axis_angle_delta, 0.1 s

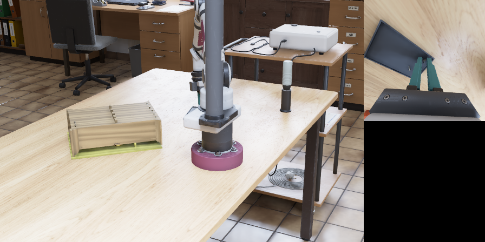R 220 -320 780, -12 11 -99, -72 67 16, 12. Camera -715 1460 1517, 47 -81 -35, -87 -49 -2

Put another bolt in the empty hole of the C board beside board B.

position: 0.0 0.0 -0.3; rotation: -0.90 -0.43 0.06 0.1
